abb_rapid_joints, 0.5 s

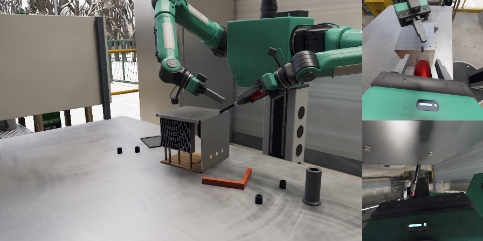R joints 119 1 -146 91 -146 -57 -132, 491 109 234, -51 70 -50, -79 -61 -5, 0. L joints 77 80 -88 127 -55 35 113, 470 209 248, 22 -83 -51, -97 -12 -22, 70. Torso joints 622. Camera 1343 864 438, -64 -73 -24, -75 67 -3
T_ROB_R: MoveAbsJ [118.7,0.9,-146.0,90.5,-146.1,-56.6,-132.1], vmax, fine, tool0;
T_ROB_R: g_MoveTo 0.0;
T_ROB_L: MoveAbsJ [77.4,79.6,-87.7,127.3,-55.4,35.1,113.4], vmax, fine, tool0;
T_ROB_L: g_MoveTo 70.1;
Set_torso [621.9];

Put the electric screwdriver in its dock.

T_ROB_L: MoveAbsJ [77.4,79.6,-87.6,127.2,-55.2,35.1,113.4], vmax, fine, tool0;
T_ROB_L: g_MoveTo 32.1;
